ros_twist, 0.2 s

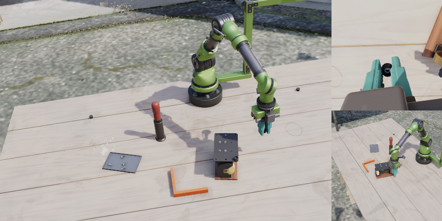R 435 155 137, 0 1 -100, 16 -99 -1, 16. Camera 1516 -245 1210, -77 2 -64, 11 99 -11

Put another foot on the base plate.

twist: {linear: {x: 0.082, y: -0.205, z: 0.032}, angular: {x: 0.00, y: 0.01, z: -0.63}}
gripper: {position: 0.000}
